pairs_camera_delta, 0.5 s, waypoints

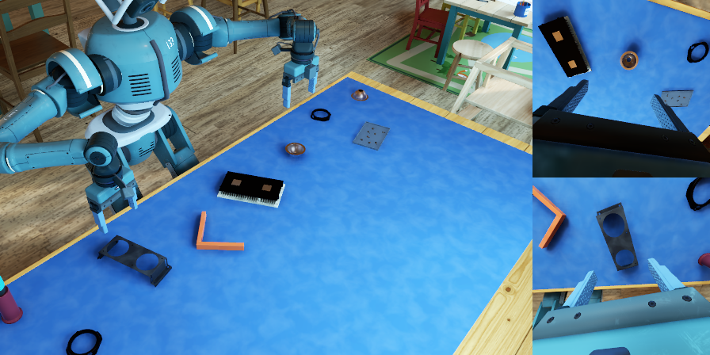R -368 95 1235, -1 76 65, -55 54 -64, 90. L 102 -251 1524, -1 76 65, 68 -47 57, 110. Base. Camera 1056, 2 -76 -65

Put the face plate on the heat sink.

R: position x=+10 y=+80 z=+59 rotation rx=+0.1 ry=-3.5 rz=-3.3 grip=-1 | L: position x=+0 y=+0 z=+0 | base forward=+0 left=+0 turn_left=+0.0
